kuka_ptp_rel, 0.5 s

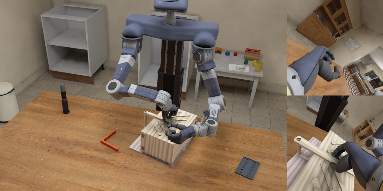R joints -1 56 -72 77 89 -100 -88, 300 67 180, -1 -5 -100, -96 27 -1, 18, tips 15 29 124, 24 62 125, 7 61 125, -10 42 56, -22 42 51. L joints 53 30 -56 77 116 -51 5, 564 113 320, 0 -100 9, -100 0 0, 12, tips 17 -28 107, 17 -66 107, 7 -43 74, -10 -40 66, -21 -39 60. Torso joints 652. Base. Camera 1700 318 1230, -81 -23 -53, -28 96 2

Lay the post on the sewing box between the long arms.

R: PTP_REL {A1 -2.03, A2 1.28, A3 0.21, A4 -2.06, A5 1.00, A6 -1.82, A7 -0.24}
R: GRIP(2.5)
R: SET_thumb({thumb_x 0.7, thumb_y 0.0, thumb_z 0.9})
L: PTP_REL {A1 0.04, A2 -0.04, A3 -0.03, A4 0.07, A5 -0.05, A6 0.01, A7 0.02}
L: GRIP(12.0)
